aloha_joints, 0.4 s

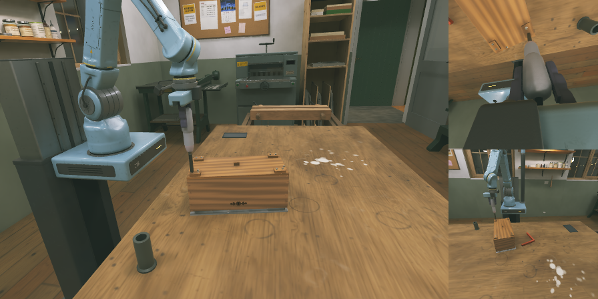R joints 11 14 -5 127 -10 45 -30, 413 -101 307, 0 0 -100, 0 -100 0, 34. Torso joints 592. Base. Camera 664 -782 479, -20 91 -35, 98 20 -5
[0.194, 0.245, -0.096, 2.223, -0.171, 0.783, -0.517, 0.47, 0.592, 0.000, 0.000, 0.000]

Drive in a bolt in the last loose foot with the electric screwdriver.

[0.194, 0.250, -0.095, 2.229, -0.166, 0.770, -0.513, 0.00, 0.591, 0.000, 0.000, 0.000]
